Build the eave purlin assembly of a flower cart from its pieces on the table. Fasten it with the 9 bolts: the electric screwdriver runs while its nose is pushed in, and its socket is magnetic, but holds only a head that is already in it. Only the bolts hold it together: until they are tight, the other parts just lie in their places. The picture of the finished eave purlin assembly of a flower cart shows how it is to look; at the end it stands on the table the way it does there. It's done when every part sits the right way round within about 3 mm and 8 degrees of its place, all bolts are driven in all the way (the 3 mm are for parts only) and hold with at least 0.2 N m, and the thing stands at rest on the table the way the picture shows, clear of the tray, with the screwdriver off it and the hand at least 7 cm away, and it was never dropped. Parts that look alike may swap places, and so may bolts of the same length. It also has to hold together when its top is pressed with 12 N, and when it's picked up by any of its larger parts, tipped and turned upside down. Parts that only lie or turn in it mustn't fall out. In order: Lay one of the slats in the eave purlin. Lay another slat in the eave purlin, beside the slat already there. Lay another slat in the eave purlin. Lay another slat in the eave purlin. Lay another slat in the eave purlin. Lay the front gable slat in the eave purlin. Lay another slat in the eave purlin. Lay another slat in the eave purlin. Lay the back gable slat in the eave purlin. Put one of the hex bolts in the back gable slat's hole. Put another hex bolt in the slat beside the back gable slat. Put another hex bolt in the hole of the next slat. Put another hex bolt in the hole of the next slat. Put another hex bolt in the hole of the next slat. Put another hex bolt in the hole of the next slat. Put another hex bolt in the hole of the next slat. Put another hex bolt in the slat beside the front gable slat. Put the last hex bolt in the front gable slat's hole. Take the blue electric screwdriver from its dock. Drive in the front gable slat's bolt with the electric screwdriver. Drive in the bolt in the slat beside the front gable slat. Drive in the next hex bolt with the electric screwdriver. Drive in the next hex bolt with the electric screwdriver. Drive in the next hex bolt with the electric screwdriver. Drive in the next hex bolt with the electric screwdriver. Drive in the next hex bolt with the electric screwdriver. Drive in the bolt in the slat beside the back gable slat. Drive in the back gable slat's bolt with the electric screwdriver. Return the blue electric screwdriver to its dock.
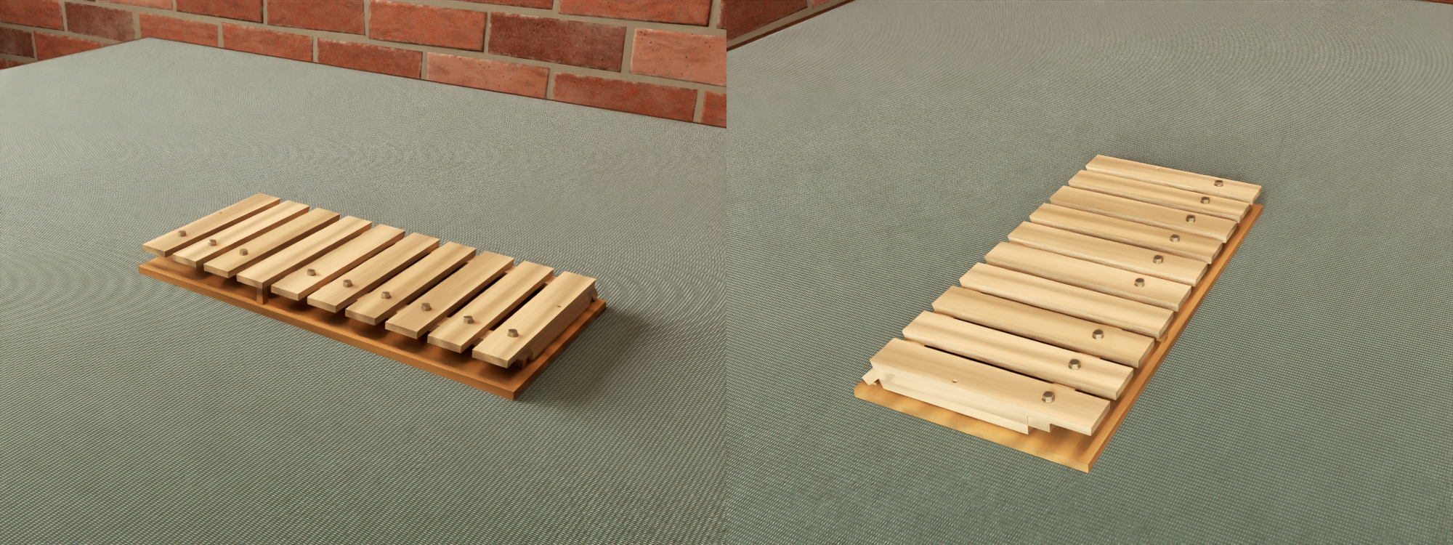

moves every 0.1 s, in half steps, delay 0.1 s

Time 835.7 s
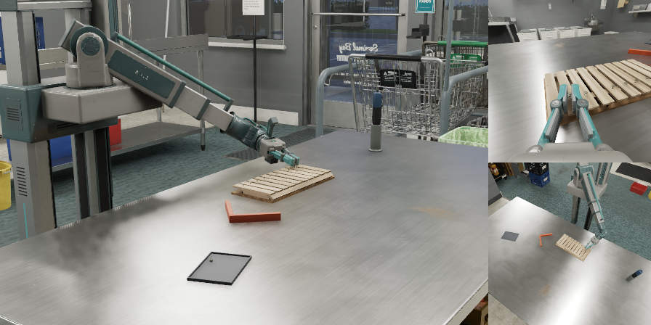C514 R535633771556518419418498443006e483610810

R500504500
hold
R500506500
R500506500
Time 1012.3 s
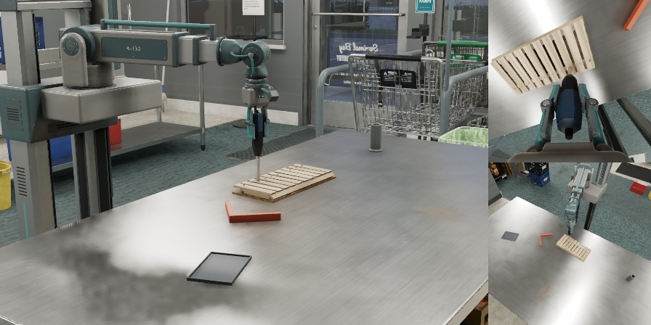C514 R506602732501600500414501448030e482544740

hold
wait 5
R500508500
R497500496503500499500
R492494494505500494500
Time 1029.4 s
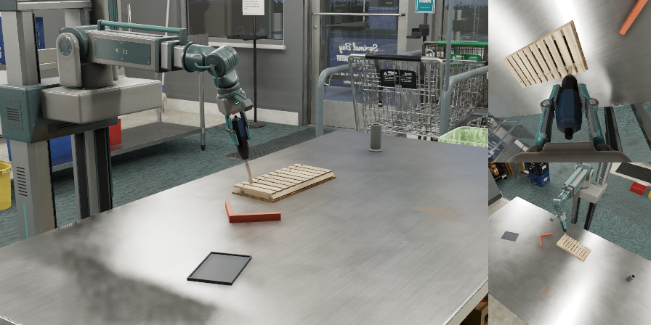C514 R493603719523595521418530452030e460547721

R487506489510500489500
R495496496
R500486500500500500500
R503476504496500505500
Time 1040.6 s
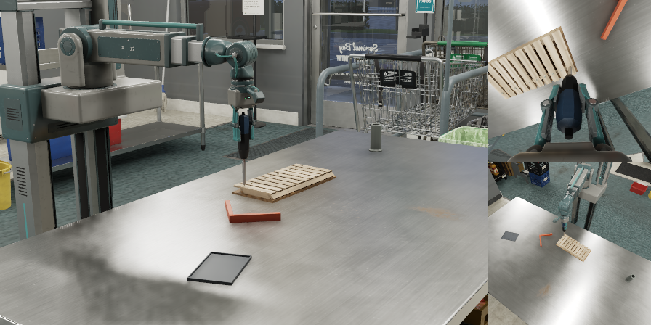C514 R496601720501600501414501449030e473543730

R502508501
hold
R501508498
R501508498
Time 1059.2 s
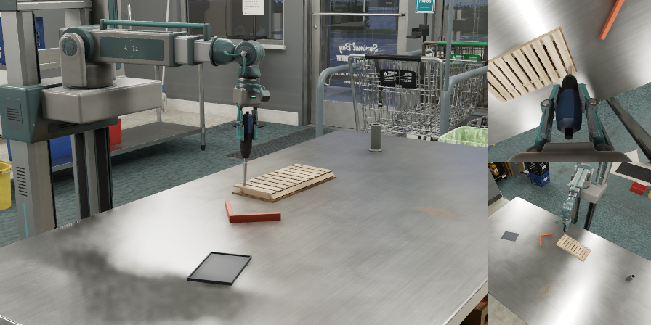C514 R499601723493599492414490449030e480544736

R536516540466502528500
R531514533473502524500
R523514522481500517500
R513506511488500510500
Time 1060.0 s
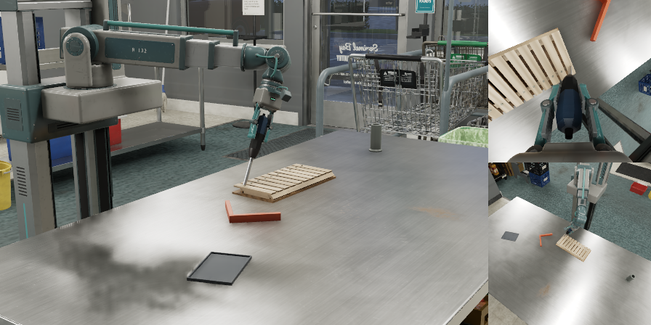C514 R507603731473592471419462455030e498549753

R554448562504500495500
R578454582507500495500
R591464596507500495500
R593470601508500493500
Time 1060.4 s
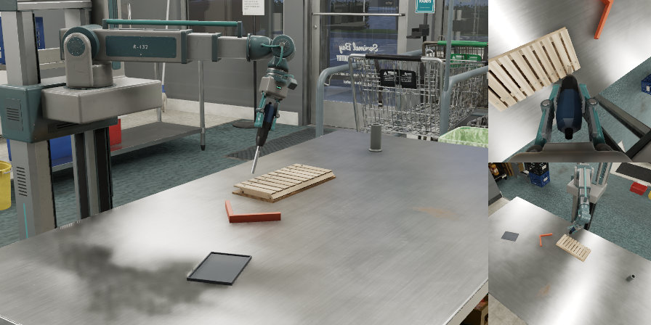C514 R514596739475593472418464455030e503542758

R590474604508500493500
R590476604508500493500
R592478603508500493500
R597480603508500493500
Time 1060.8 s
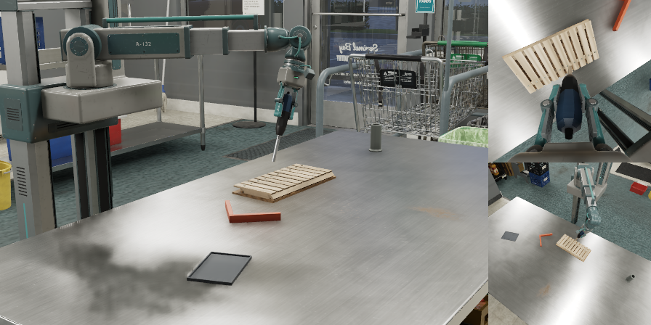C514 R528591755479595476417469453030e516538770

R597484603508500493500
R596486604510500494500
R599486608511500492500
R599484608509500491500
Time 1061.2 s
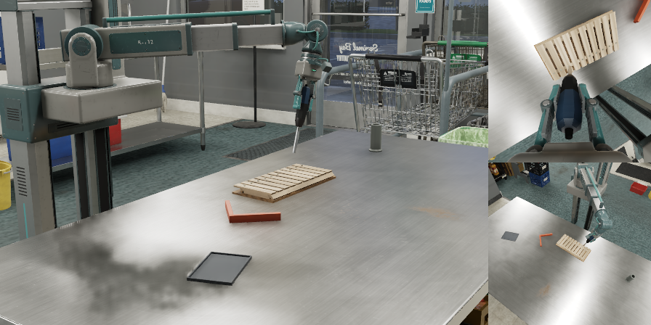C514 R544589772482596480416475452030e529535782

R596482609509500491500
R597482607508500493500
R600482606508500493500
R601484607508500493500
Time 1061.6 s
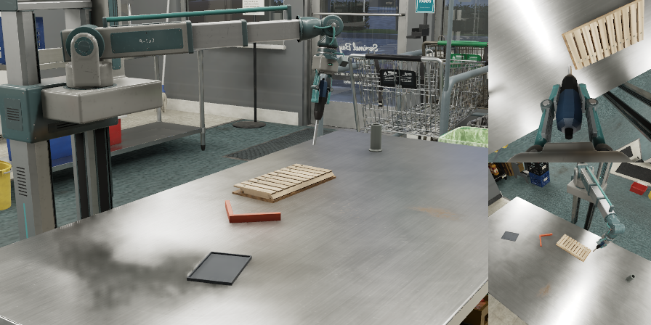C514 R560586789487598485415481451030e542532795

R601484607509500491500
R599484608509500491500
R598486605509500491500
R597490607510500494500
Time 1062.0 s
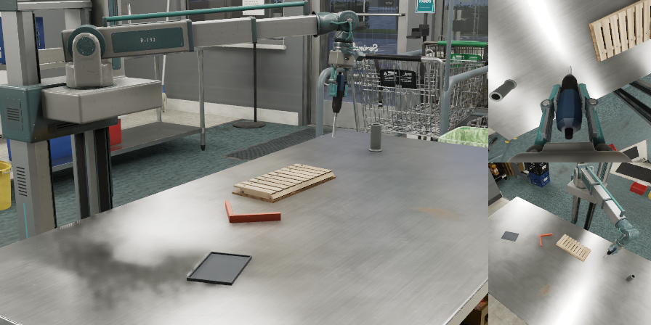C514 R576584806491599489414487450030e557529808

R596492604508500493500
R596492604508500493500
R594492604509500491500
R592490603509500491500
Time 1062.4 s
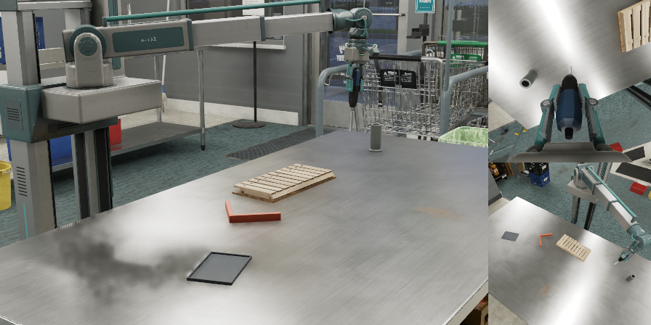C514 R592583823495600494414492450030e570527821

R589488601508500493500
R580488592508500493500
R571490583507500495500
R555492565
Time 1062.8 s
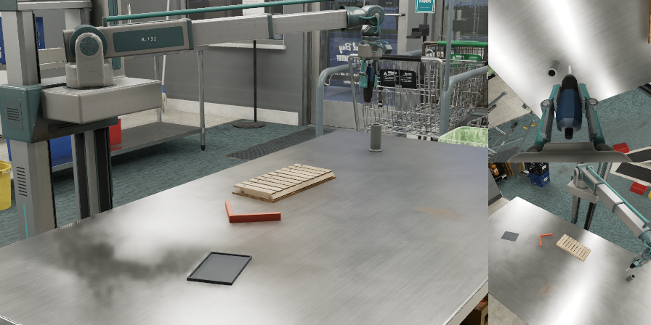C514 R606581840499600498414498450030e583526834

R541494544504500495500
R525496526
hold
hold
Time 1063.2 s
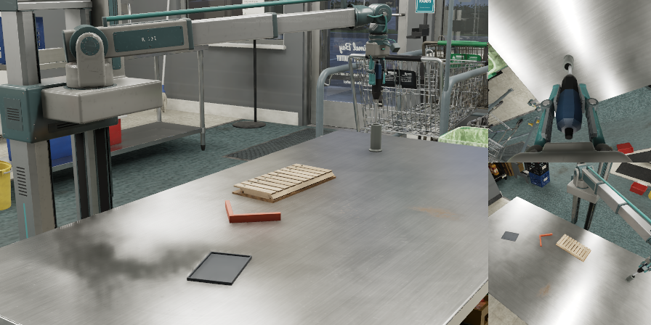C514 R614581848501600501414501450030e590525841

hold
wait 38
R499506502
R501524503500498500500
R501544503
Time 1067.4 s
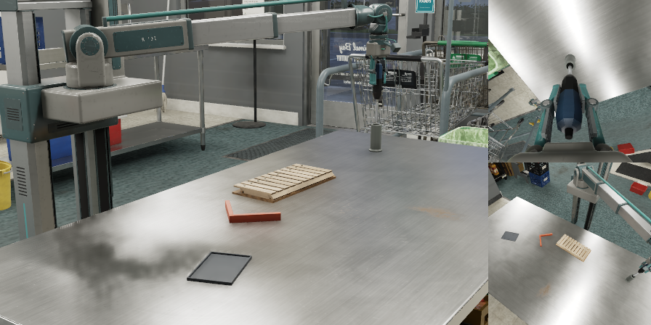C514 R614581849502600501414502450030e590525841

R501554503
R501556503
R501552503
R499552502
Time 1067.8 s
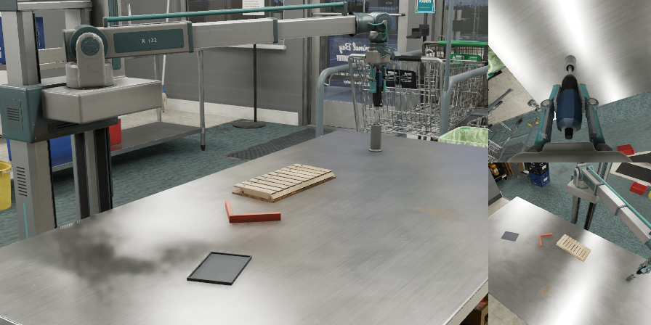C514 R615588849502600501414502449030e590532841

R497552501
R498552499
R496552498
R497550496
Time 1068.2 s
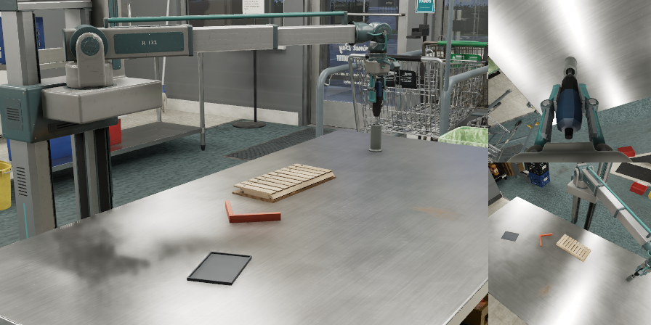C514 R615597850502600501414502449030e590540842

R499536497
R501520498
R501508498
R501504498
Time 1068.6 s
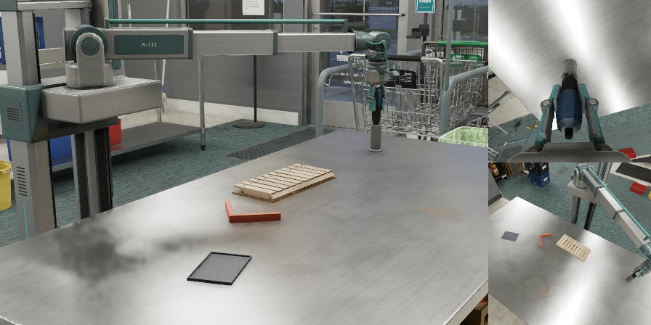C514 R614604849502600501414502449030e590547841

R500504500
R499504502
R499504502
R499504502
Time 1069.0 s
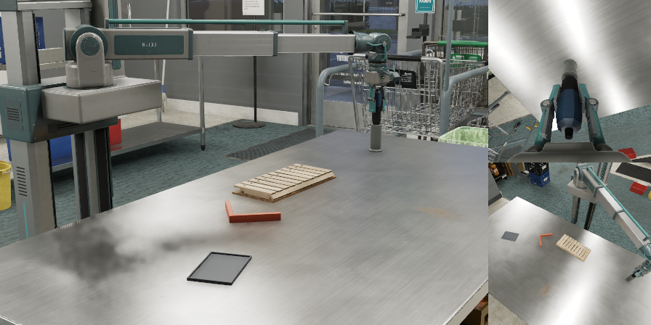C514 R615605849502600501414502449030e590548841

hold
R500502500499500502518
hold
hold
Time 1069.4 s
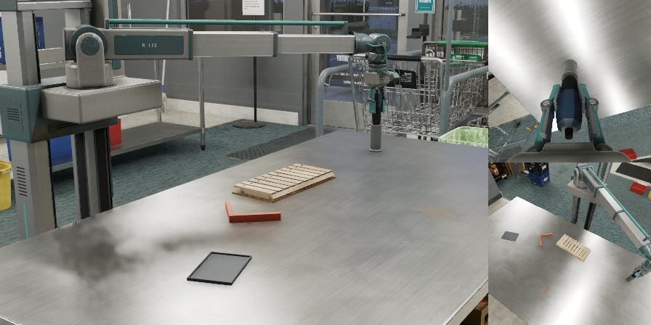C514 R615606849502600501414502449030e590548841

R500502500
hold
hold
hold
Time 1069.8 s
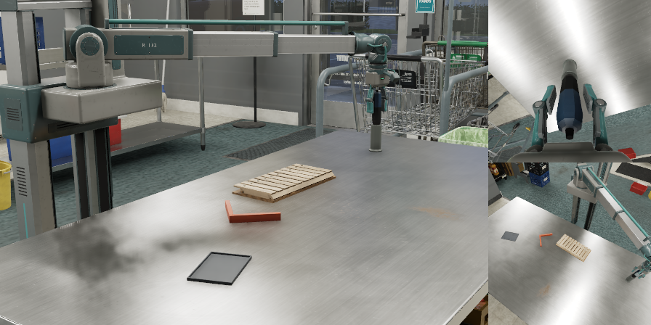C514 R615606849501600501414501449048e590548842

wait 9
R500498500
R500486500
R500470500
R500446500
R498424499
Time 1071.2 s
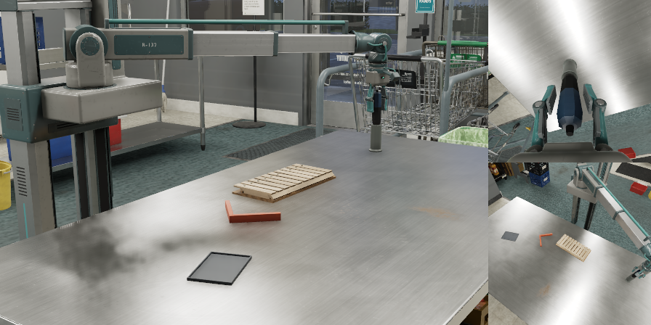C514 R615604849501600501414501449048e590547842

R500408500
R502402501
R502412501
R502424501
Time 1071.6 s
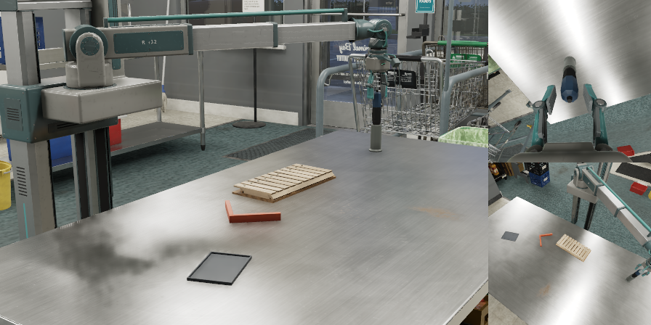C514 R614591849501600501414501449048e590535841

R500442500
R500456500
R499472502
R501484503
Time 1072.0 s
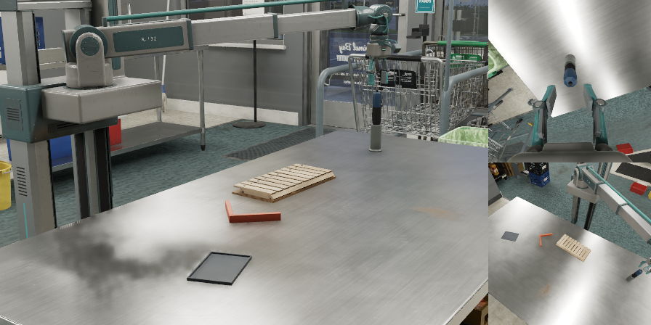C514 R615580849501600501414501449048e590525842

hold
hold
hold
hold
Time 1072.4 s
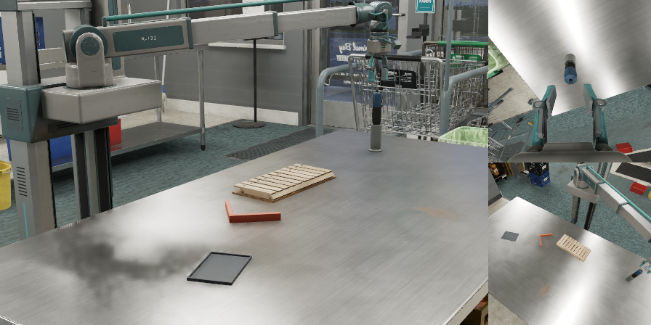C514 R615578850501600501414501449048e591523842

hold
hold
hold
hold
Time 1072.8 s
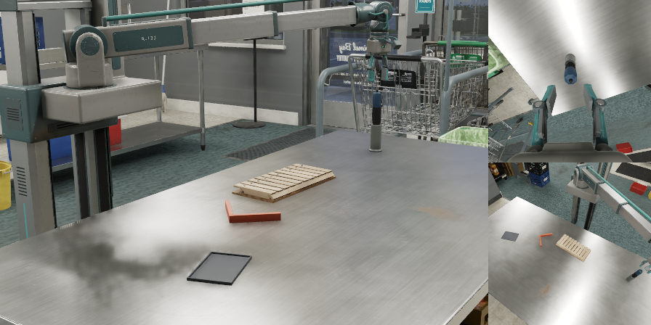C514 R615578850501600501414501449048e591523842

hold
hold
hold
hold
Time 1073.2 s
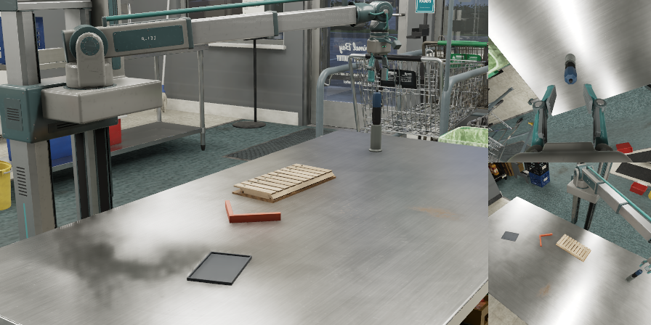C514 R615578850501600501414501449048e591523842

done
